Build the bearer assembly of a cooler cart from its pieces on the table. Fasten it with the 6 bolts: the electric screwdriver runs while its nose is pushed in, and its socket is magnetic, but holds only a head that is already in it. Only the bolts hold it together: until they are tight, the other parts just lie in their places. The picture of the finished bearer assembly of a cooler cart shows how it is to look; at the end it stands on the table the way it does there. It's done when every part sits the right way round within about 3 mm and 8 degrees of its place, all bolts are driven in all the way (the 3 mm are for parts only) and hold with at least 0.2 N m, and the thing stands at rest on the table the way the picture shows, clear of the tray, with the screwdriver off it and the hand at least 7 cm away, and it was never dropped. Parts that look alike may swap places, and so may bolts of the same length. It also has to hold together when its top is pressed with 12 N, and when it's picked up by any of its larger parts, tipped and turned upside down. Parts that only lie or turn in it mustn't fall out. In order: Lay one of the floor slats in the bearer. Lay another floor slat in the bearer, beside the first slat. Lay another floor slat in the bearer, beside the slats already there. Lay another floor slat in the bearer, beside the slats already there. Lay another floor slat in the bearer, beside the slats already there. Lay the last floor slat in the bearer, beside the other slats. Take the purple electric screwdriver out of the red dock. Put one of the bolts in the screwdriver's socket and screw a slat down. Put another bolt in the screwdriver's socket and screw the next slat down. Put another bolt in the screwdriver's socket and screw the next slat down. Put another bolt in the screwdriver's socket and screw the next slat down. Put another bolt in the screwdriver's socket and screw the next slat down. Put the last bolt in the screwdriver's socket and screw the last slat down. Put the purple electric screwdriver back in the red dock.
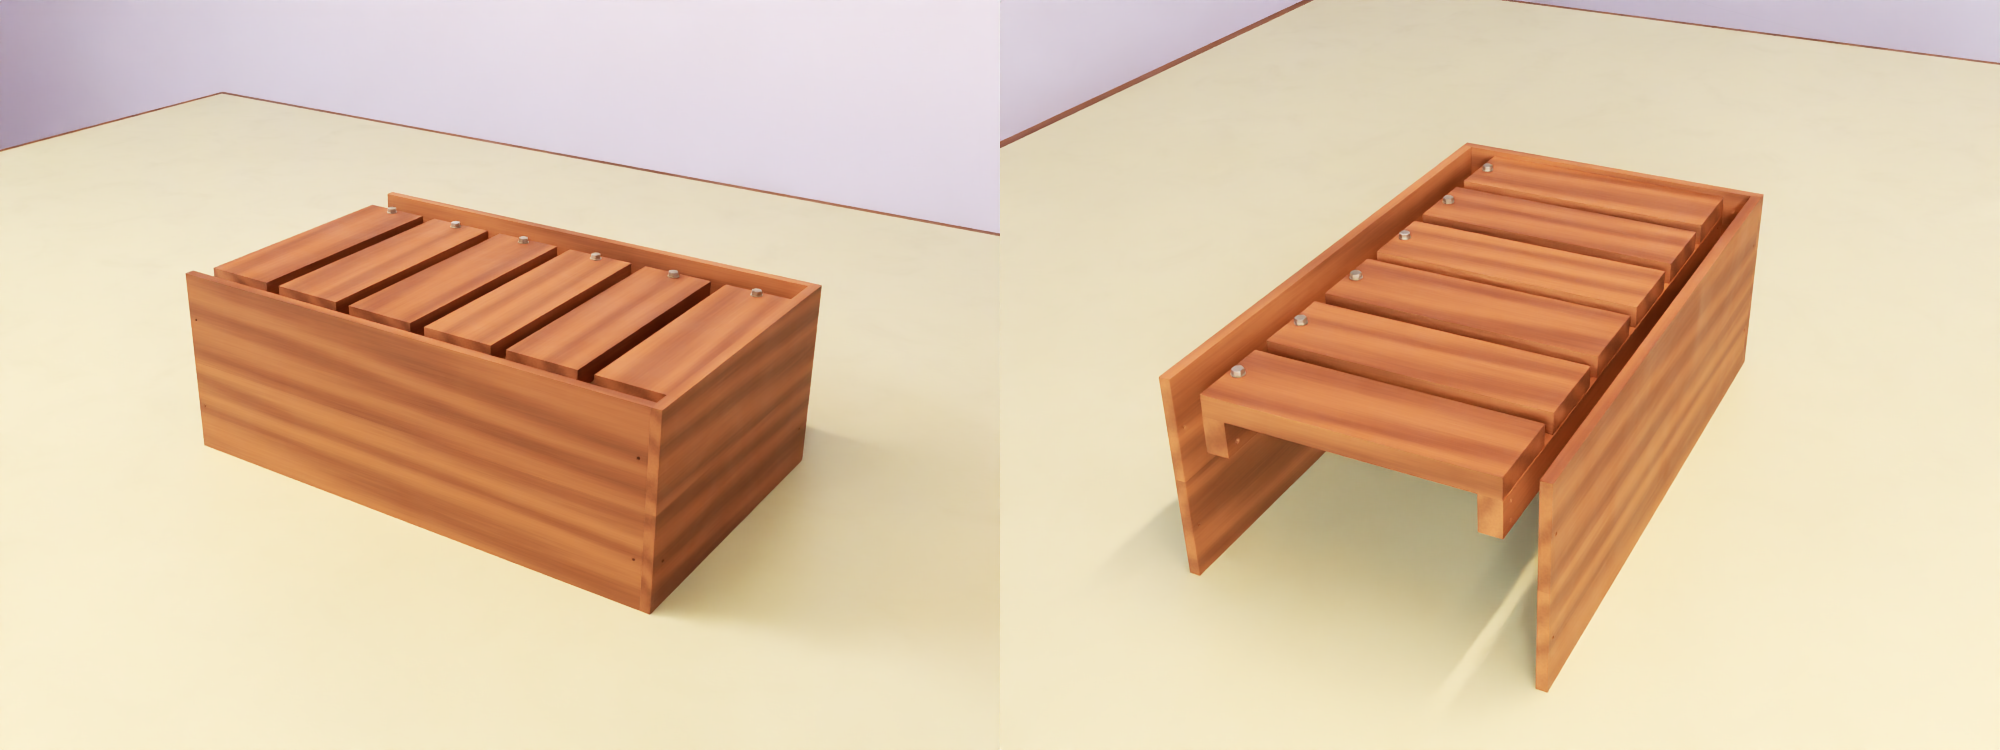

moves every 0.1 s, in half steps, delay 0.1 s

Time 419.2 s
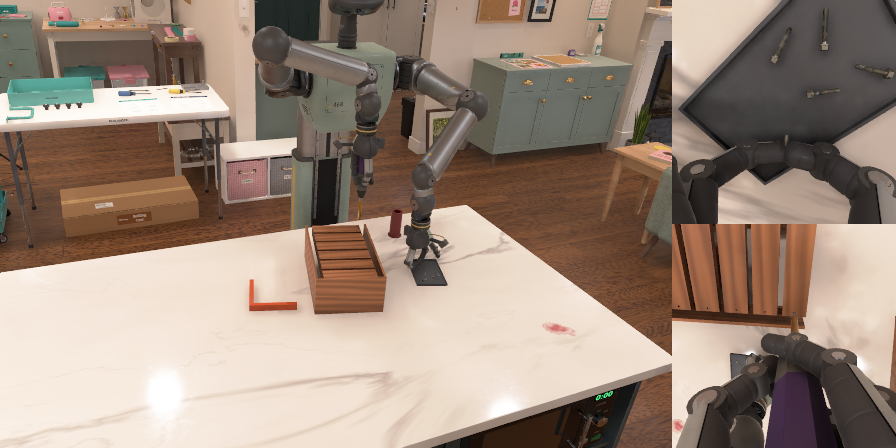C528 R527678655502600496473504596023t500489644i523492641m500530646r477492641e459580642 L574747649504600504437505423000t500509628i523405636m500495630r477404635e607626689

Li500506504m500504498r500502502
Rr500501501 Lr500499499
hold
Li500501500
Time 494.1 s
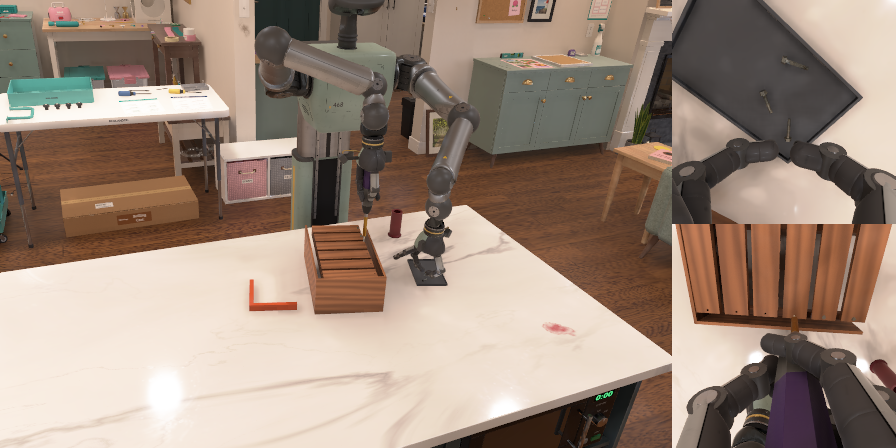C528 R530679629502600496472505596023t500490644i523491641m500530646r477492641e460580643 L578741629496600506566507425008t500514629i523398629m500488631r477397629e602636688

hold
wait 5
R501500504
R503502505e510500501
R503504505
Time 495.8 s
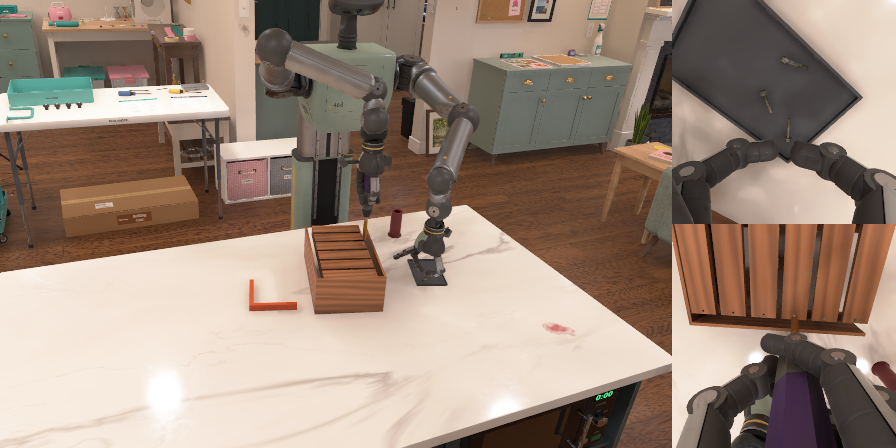C528 R531682630502600496472505596023t500490644i523491641m500530646r477492641e461581642 L578741629496600506566507425008t500514629i523398629m500488631r477397629e602636688

R499502502
R499502504
R501500504
R501502504
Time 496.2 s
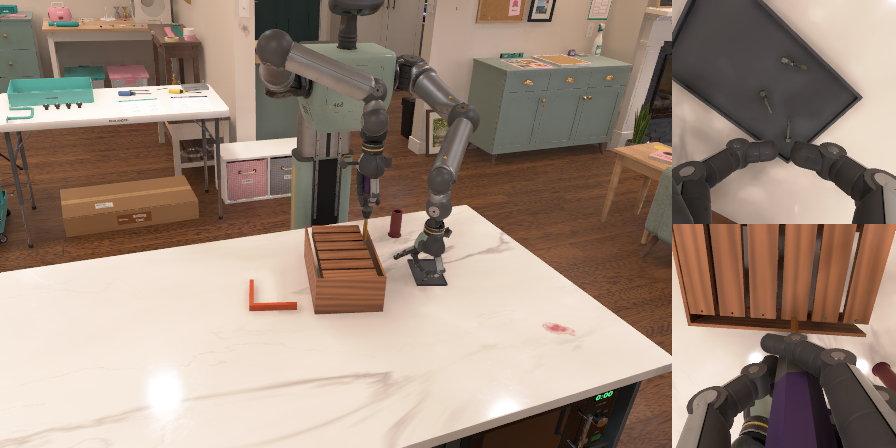C528 R531683630502600496472505596023t500490644i523491641m500530646r477492641e461581642 L578741629496600506566507425008t500514629i523398629m500488631r477397629e602636688

R501504502
R499506502
R499506502r500499500
hold
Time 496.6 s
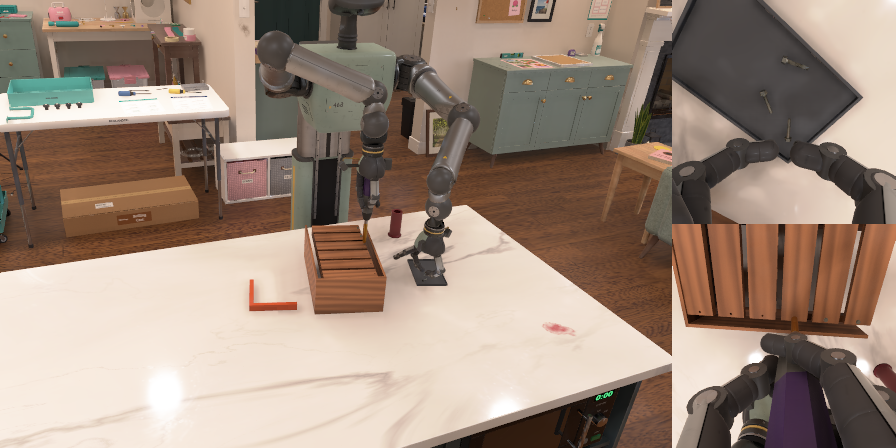C528 R531685630501600496472505596023t500490644i523491641m500530646r477492641e462582641 L578741629496600506566507425008t500514629i523398629m500488631r477397629e602636688

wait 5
R499502502
R499506502
R499508504
R499508504
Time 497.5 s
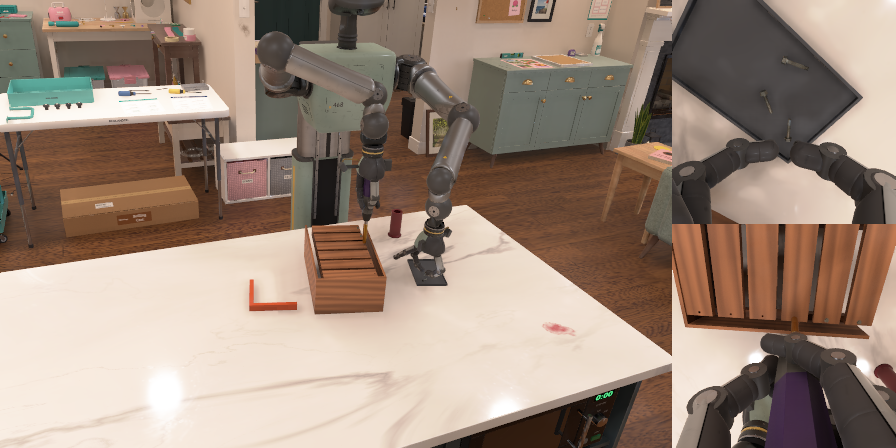C528 R531685629502600496472505596023t500490644i523491641m500530646r477491641e462583641 L578741629496600506566507425008t500514629i523398629m500488631r477397629e602636688

R499508504
R499508502
R499508504
R499510504
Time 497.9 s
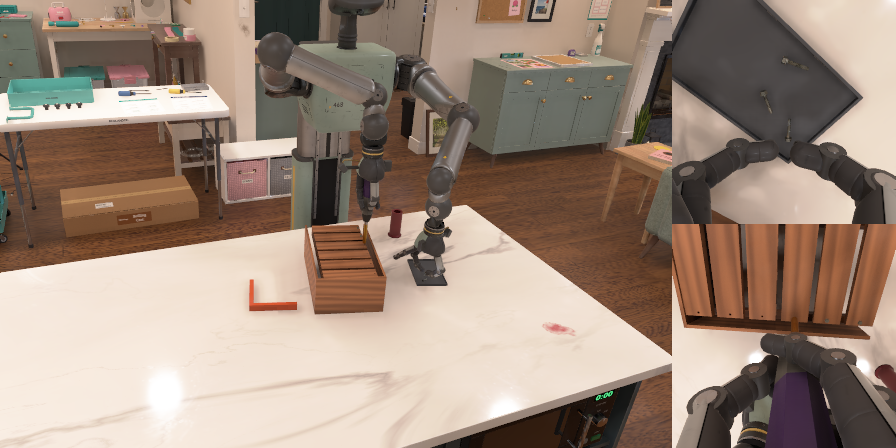C528 R531686629502600495472505596023t500490644i523491641m500531646r477491641e462583641 L578741629496600506566507425008t500514629i523398629m500488631r477397629e602636688

hold
hold
R499510504
hold
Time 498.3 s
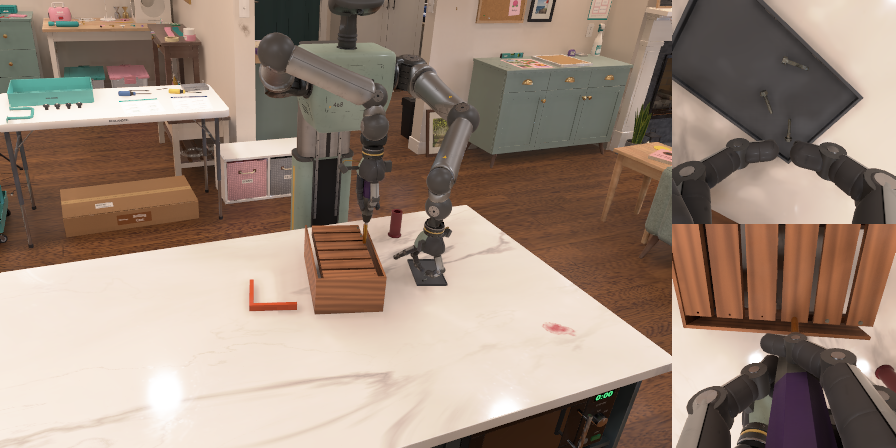C528 R531686629501600495472505596023t500490644i523491641m500530646r477491641e462584641 L578741629496600506566507425008t500514629i523398629m500488631r477397629e602636688

R499510504
Rr500499499
R497510503
R497512503
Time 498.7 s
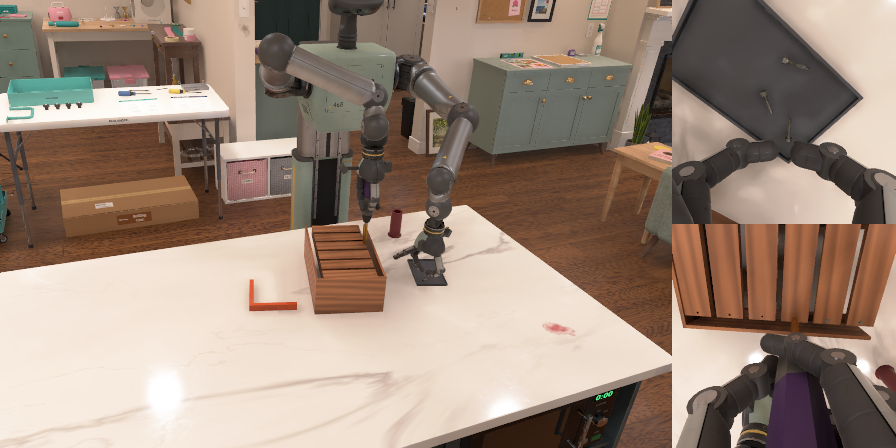C528 R531686630501600495472505596023t500490644i523491641m500530646r477491641e462584641 L578741629496600505566507425008t500514629i523398629m500488631r477397629e602636688

hold
R499510504t500525486
hold
hold
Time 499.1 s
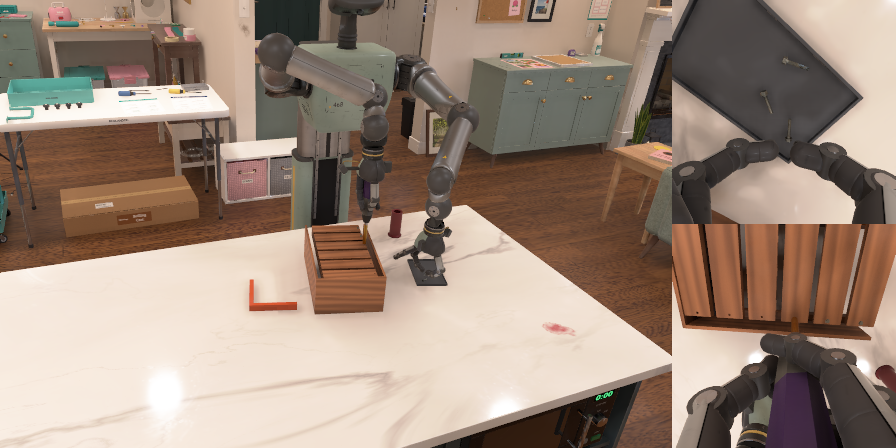C528 R531687630502600495472505596023t500490644i523491641m500530646r477491641e462584641 L578741629496600505566507425008t500514629i523398629m500488631r477397629e602636688

R497510503
hold
R499512504
Rr500501500
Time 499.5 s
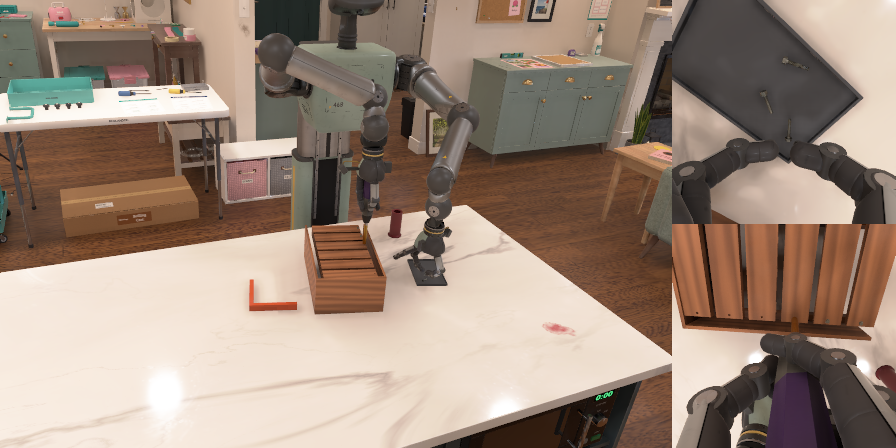C528 R531687629501600495472505596023t500490644i523491641m500531646r477491641e462584641 L578741629496600506566507425008t500514629i523398629m500488631r477397629e602636688

hold
R497510503
hold
hold
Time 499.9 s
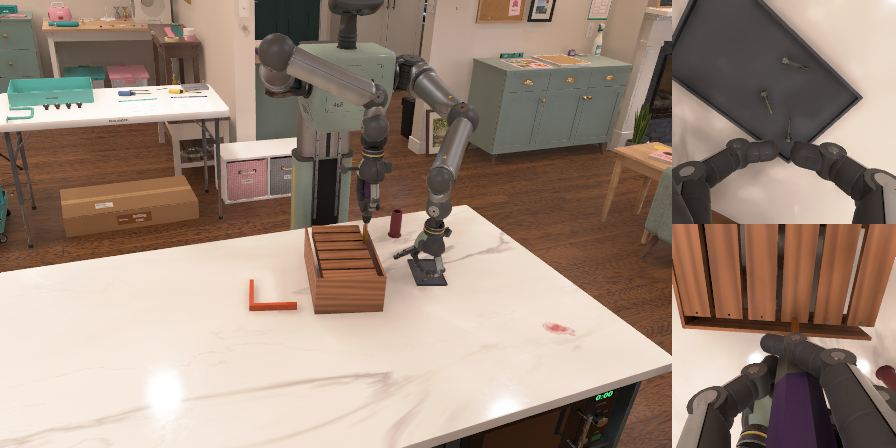C528 R531687630501600495472505596023t500490644i523491641m500531646r477491640e463584641 L578741629496600505566507425008t500514629i523398629m500488631r477397629e602636688

R499510504
hold
R499512504
hold
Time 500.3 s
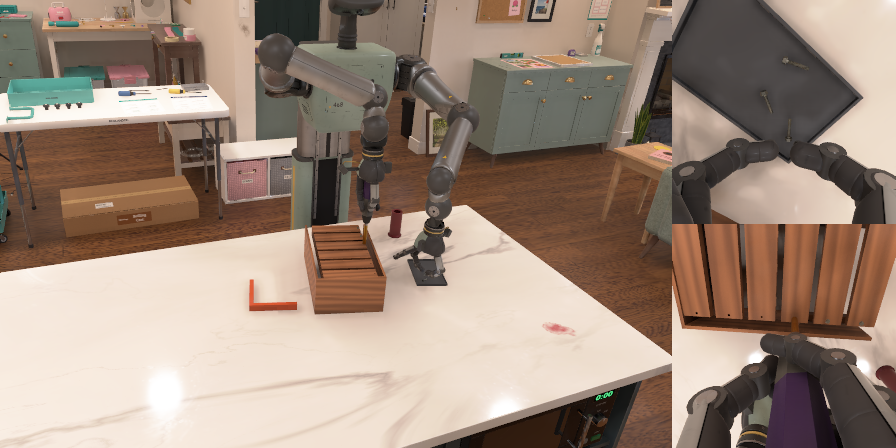C528 R531687630501600495472505596023t500490644i523491641m500531646r477491640e463584641 L578741629496600505566507425008t500514629i523398629m500488631r477397629e602636688

R497510503
hold
hold
R499510504
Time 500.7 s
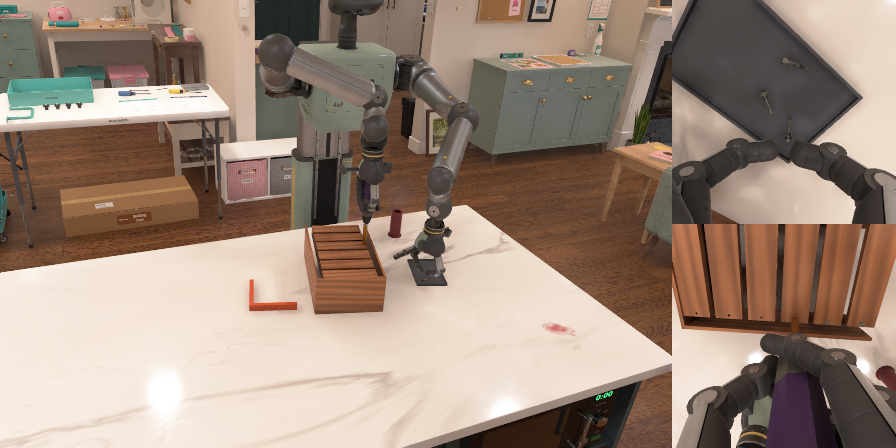C528 R531687630501600495472505596023t500490644i523491641m500531646r477491640e462584641 L578741629496600505566507425008t500514629i523398629m500488631r477397629e602636688

Rr500500501
R499510504
R497512503
hold
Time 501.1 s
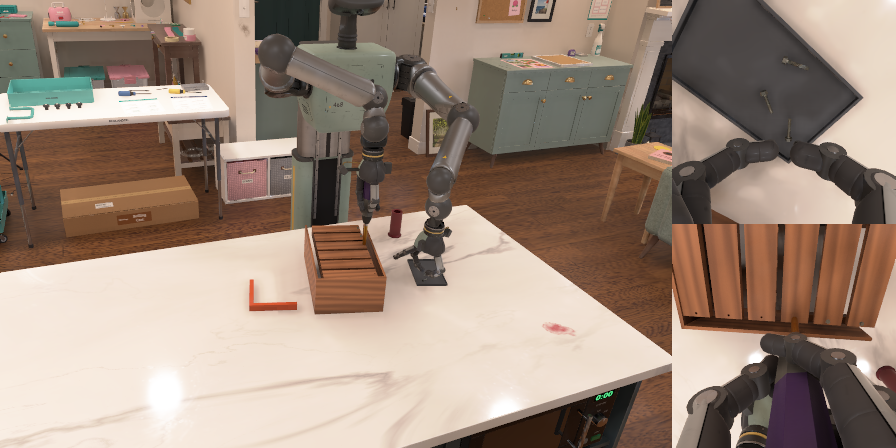C528 R531687630501600495472505596023t500490644i523491641m500531646r477491641e463584641 L578741629496600505566507425008t500514629i523398629m500488631r477397629e602636688

Rr500499499
hold
hold
Rr500501500
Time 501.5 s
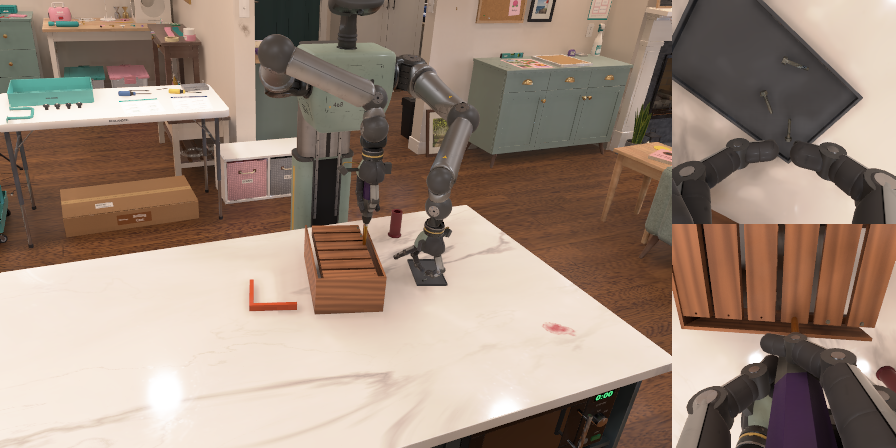C528 R531688630502600495472505596023t500490644i523491641m500531646r477491641e462584641 L578741629496600505566507425008t500514629i523398629m500488631r477397629e602636688

hold
hold
Rr500499500
hold
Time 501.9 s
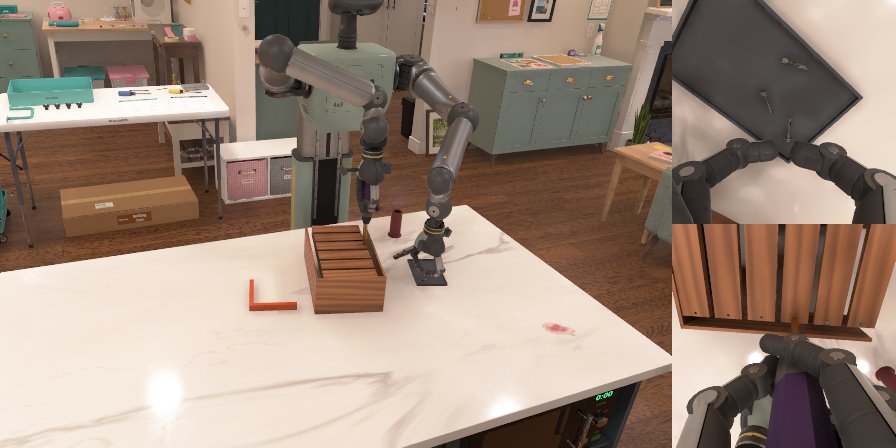C528 R531688630502600495472505596023t500490644i523491641m500531646r477492641e462585641 L578741629496600505566507425008t500514629i523398629m500488631r477397629e602636688

R499510504
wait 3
R499506504
R499502504
R499496504
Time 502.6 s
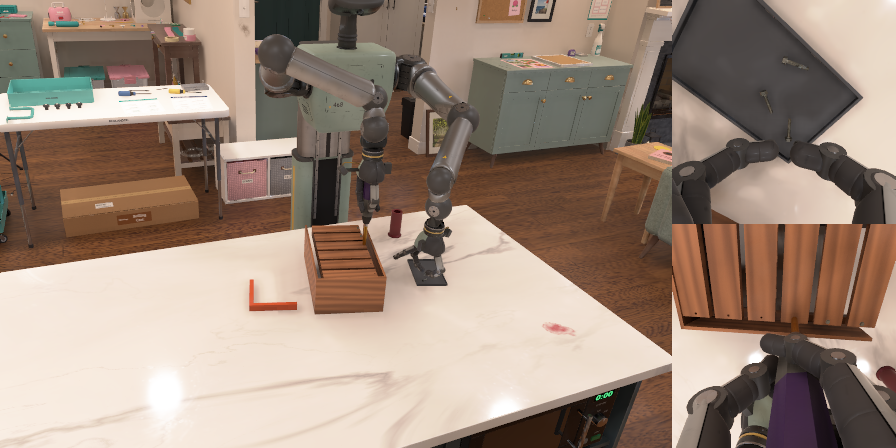C528 R531688630501600495472505596023t500490644i523491641m500531646r477491641e463584641 L578741629496600506566507425008t500514629i523398629m500488631r477397629e602636688

R499486504
R499470504
R501458502
R501456504
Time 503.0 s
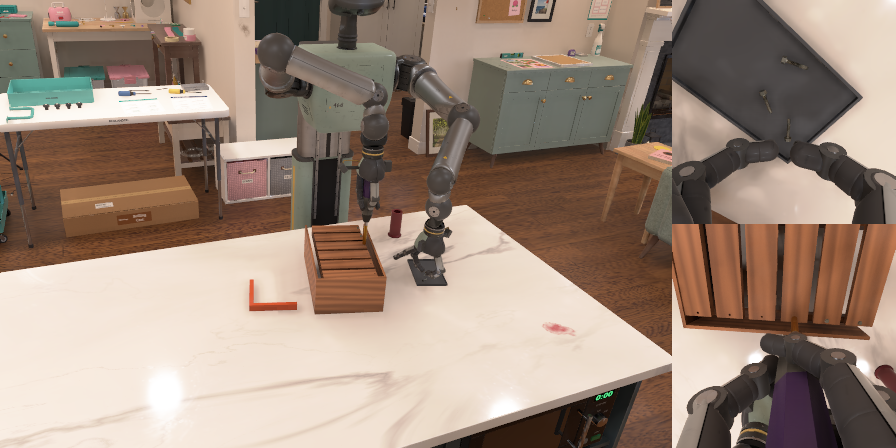C528 R531685630501600496472505596023t500490644i523491641m500531646r477491641e462583641 L578741628496600506566507425008t500514629i523398629m500488631r477397629e602636688

R499470504
R499484504
hold
hold
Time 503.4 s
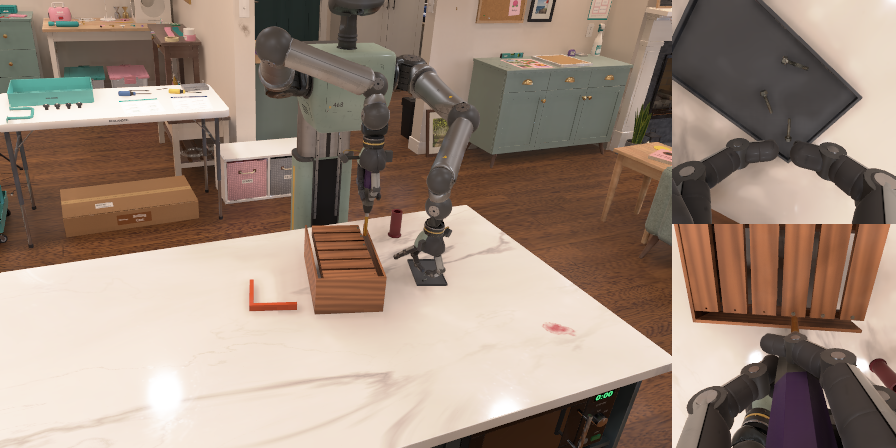C528 R531679630502600496472505596023t500490644i523491641m500531646r477491641e461580643 L578741629496600505566507425008t500514629i523398629m500488631r477397629e602636688

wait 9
Rt500525485
hold
hold
hold
hold
hold
hold
hold
hold
Ri500500501
hold
hold
Ri500499498
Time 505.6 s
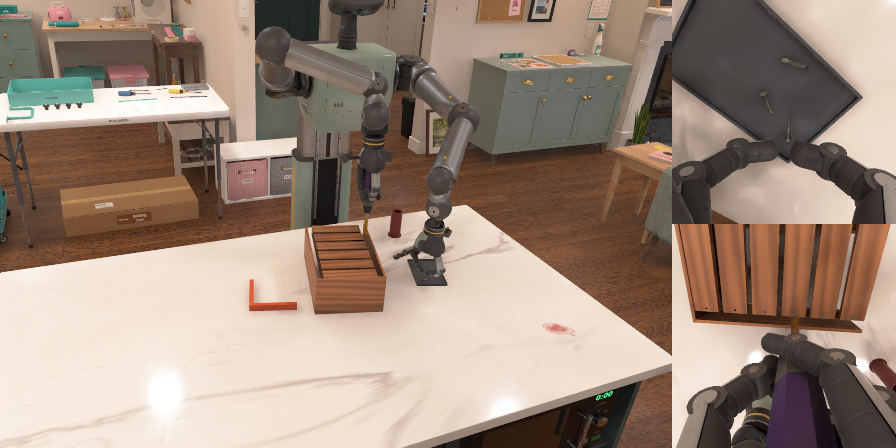C528 R531679630502600496472505596023t500490644i523491640m500531646r477491641e461580643 L578741629496600506566507425008t500514629i523398629m500488631r477397629e602636688

hold
Ri500499499
hold
Ri500500501
hold
hold
Ri500499499
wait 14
L501502502
L501510502500496500500
L501518502500492500500
L499522502500490500500
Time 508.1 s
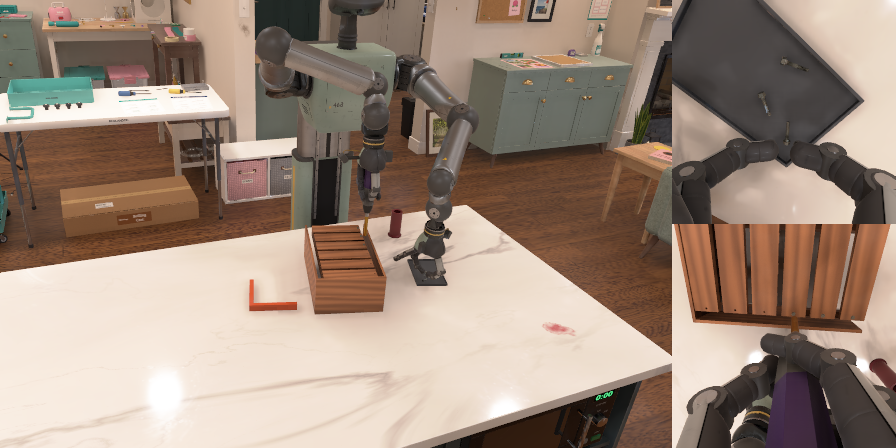C528 R531679630502600496472505596023t500490644i523491641m500531646r477491641e461580643 L578743629496600506567507427008t500514629i523398629m500488631r477397629e602637688

L502520501500492500500
L501516502
L501508504498498499500
L499502504
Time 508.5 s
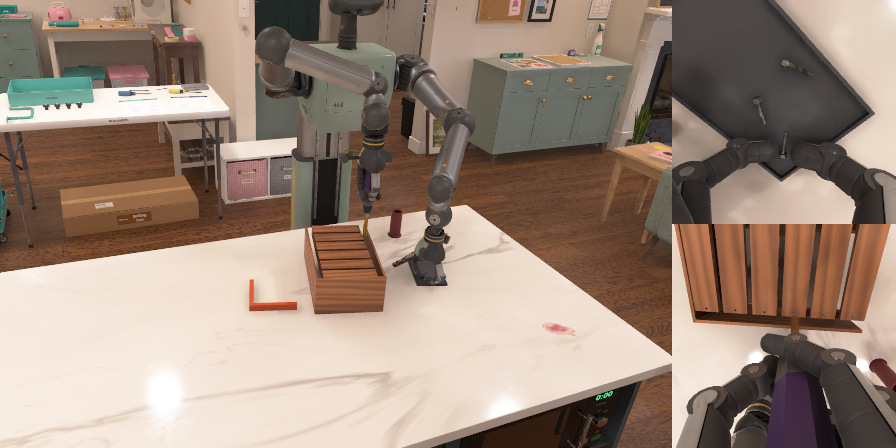C528 R531679630502600496472505596023t500490644i523491641m500531646r477491641e461580643 L578747628496600506571507430008t500514628i523398629m500488631r477397629e600640688

L499504504t500500501
L499504502
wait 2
Lt500500502m500502500
Lt500497501m500505500
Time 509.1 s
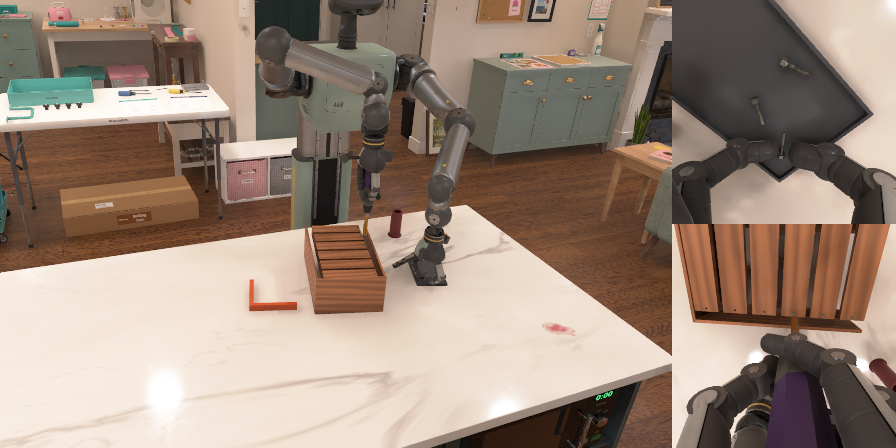C528 R531679630502600496472505596023t500490644i523491641m500531646r477491641e461580643 L579747628496600505571506430007t500512628i523398629m500488631r477397629e600640688

Lt500496501m500505500
L496504505t500496501m500505500
Lt500496501m500504500
Lt500496501
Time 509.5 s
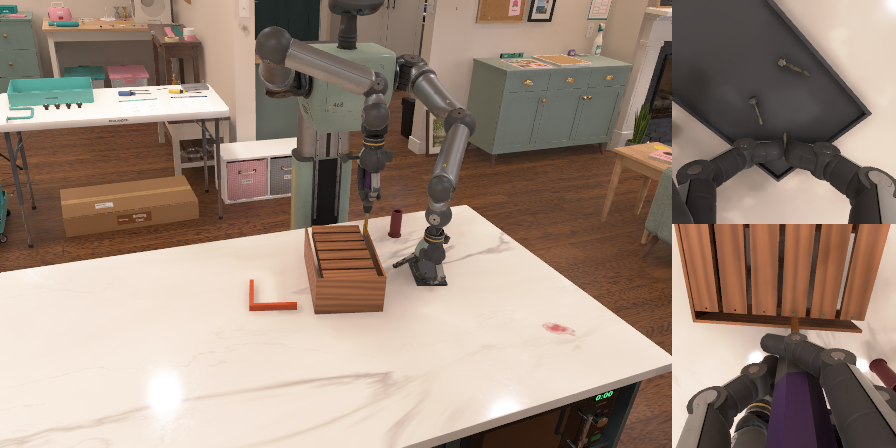C528 R531679630502600496472505596023t500490644i523491641m500531646r477491641e461580643 L579747628497600504571505430000t500509629i523398629m500493631r477397629e600640688

Lt500499499i500501501m500503498r500501501
Lt500498498i500504504m500506496r500504503
Li500506505r500506505
Lt500497498i500506505m500506496r500506505
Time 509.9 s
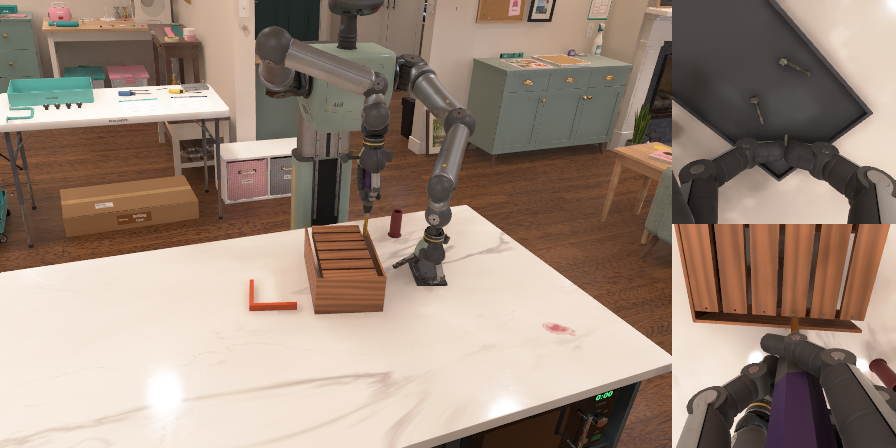C528 R531679630502600496472505596023t500490644i523491641m500531646r477491641e461580643 L579747628496600504571506430000t500509628i523399631m500494631r477400631e600640688

Rr500499499 Lt500496498i500506505m500507496r500506505
Li500506505r500506505
Lt500495498i500507505m500508496r500507505
Li500505503r500506504
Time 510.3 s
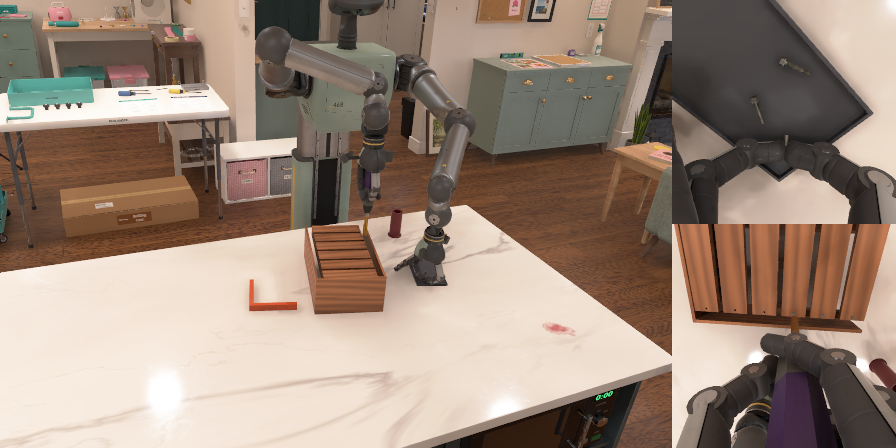C528 R531679630502600496472505596023t500490644i523491641m500531646r477491641e461580643 L579747628496600504571506430000t500509628i523407637m500495630r477407637e600640688

Li500503502
Li500504502r500504502
Rr500501500 Li500505503r500504503
Lr500505503
Li500505503r500504502
Lt500495497r500501500
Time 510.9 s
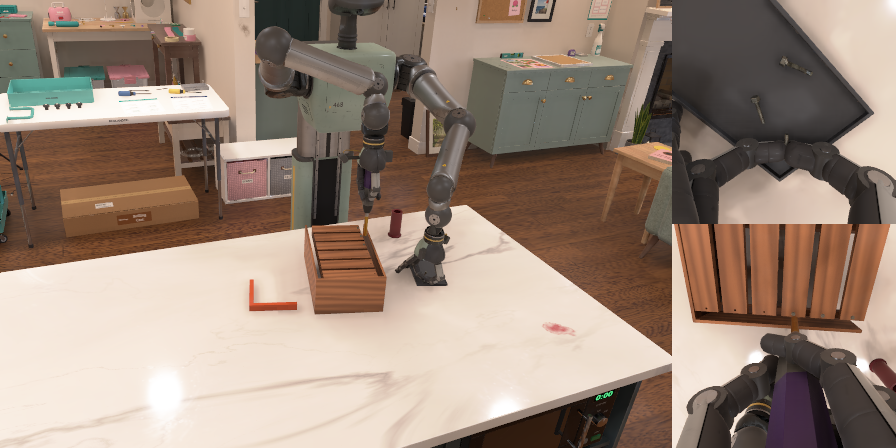C528 R531679630502600496472505596023t500490644i523491641m500531646r477491640e461580643 L578747628496600505571506430000t500509629i523413641m500495630r477413641e600640688

Lr500502501
Lt500497499i500502501m500504498r500503501
Li500500499r500502501
Li500499499r500501500
Rr500500501 Lt500497498r500499499
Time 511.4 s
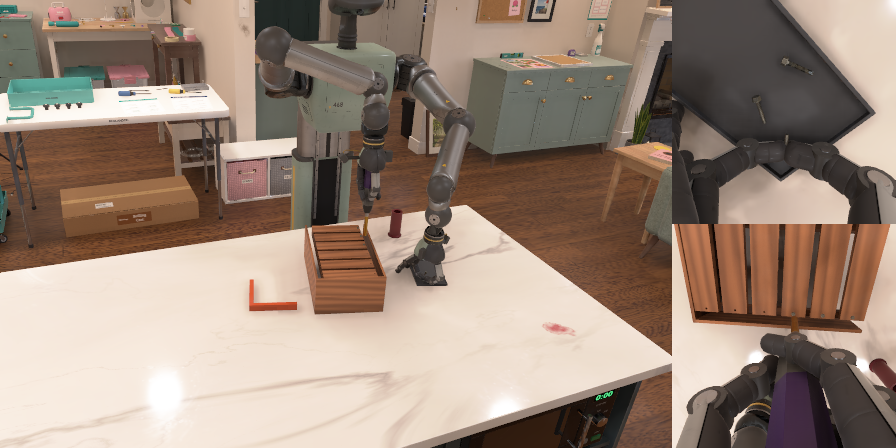C528 R531679630502600496472505596023t500490644i523491641m500531646r477491640e461580643 L578747628496600505571506430000t500509628i523414641m500495630r477414641e600640688

Lr500499499
Li500499499r500499499
hold
Rr500499499 Lr500499500
hold
Li500499500
hold
Rr500501500
hold
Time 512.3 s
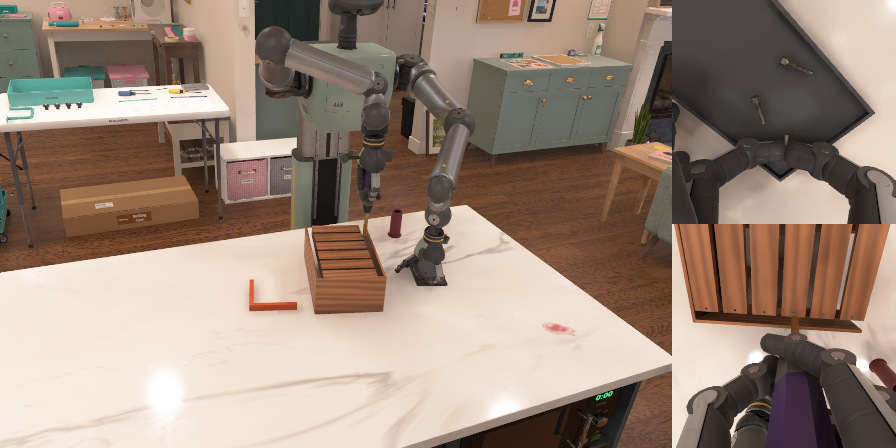C528 R531679630502600496472505596023t500490644i523491641m500531646r477491641e461580643 L578747628496600505571506430000t500508628i523411639m500495630r477411640e600640688

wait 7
L500498506
L500486506
L500468506498502506500
L500446508493504515500
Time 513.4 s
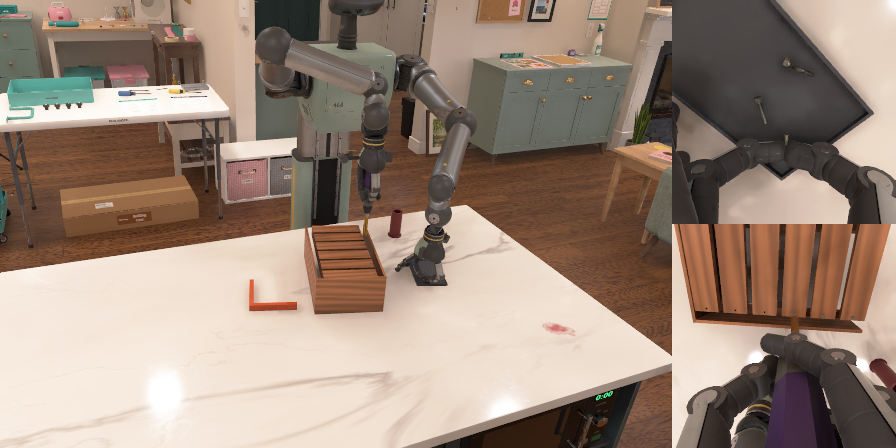C528 R531679630502600496472505596023t500490644i523491641m500531646r477491641e461580643 L578745628496600505571506430000t500508628i523411640m500495630r477412640e601640688

R502494507 L499430516488506526500
R510490516 L497414524482510540500
R519486527 L497408532474512553500
R532482545 L497406545464514562500
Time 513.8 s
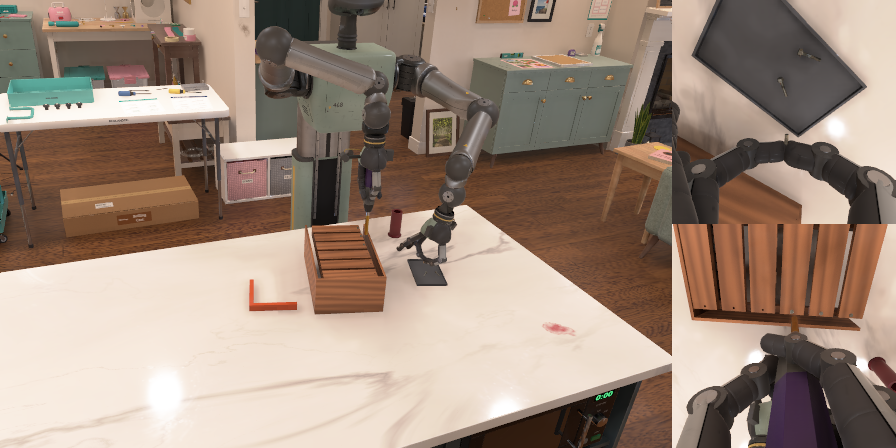C528 R532678631502600496472505596023t500490644i523491641m500531646r477491641e461580643 L577729631473596494564514425000t500508628i523411640m500495630r477412640e619634697

R544476563r500501501 L493416558461514566500t500497498
R554470577e555480519 L487428569460514565500
R559466582 L481442578458512565500e561540644
R559464581 L477458585456508562500
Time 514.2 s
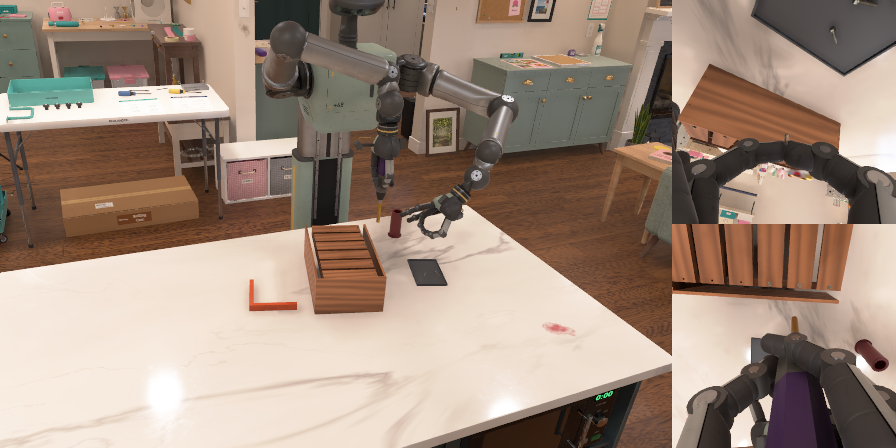C528 R543673645501600495472505596023t500490644i523491641m500531646r477492641e469577645 L574712644432569475549517414000t500508628i523411640m500495630r477412640e643638728

R557466576r500499500 L473472588455506560500
R551468567 L470490587455504560500m500503499
R542474554 L468502578457502554500
R526482537 L464512558465500542500
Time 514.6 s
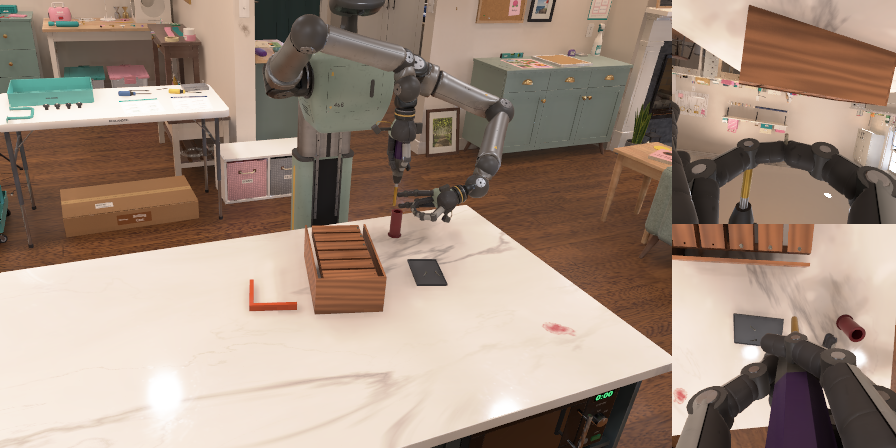C528 R555666661501600495472505596023t500490644i523491641m500531646r477491641e482573651 L568706662410524463540507409000t500508628i523411640m500496630r477412640e649648755

R514488523 L459516538474500530500
R503492511 L456512514486500519500
R497496503 L460508501
L470504495
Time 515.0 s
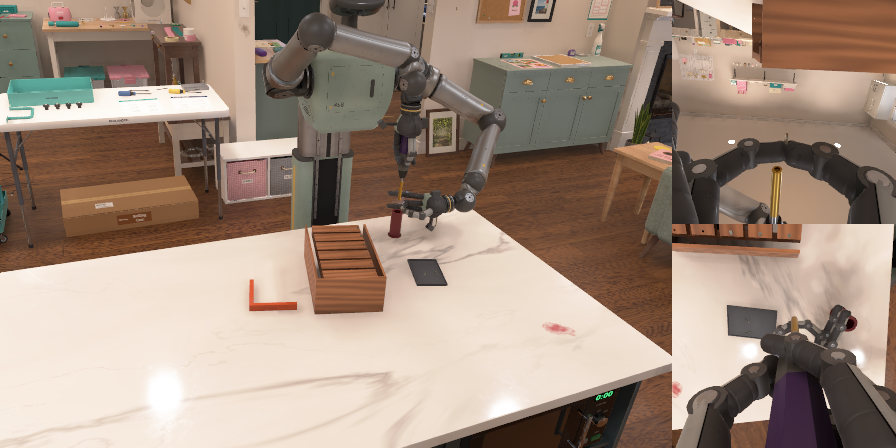C528 R558664665501600495472505596023t500490644i523491641m500531646r477491641e487572654 L560708668408501461539500408000t500508628i523411640m500496630r477412640e645658761

L482500497
L490498499
hold
hold
